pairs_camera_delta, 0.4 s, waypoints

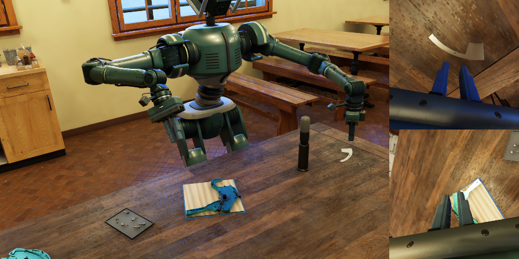R -59 26 1119, 34 93 -14, -84 37 40, 13. L 653 30 1451, 10 92 37, 44 -38 81, 19. Base. Camera 740, -7 -92 -39

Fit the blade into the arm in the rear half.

L: position x=+5 y=+30 z=+11 rotation rx=+1.4 ry=-3.8 rz=-0.3 | base forward=+0 left=+0 turn_left=+0.0
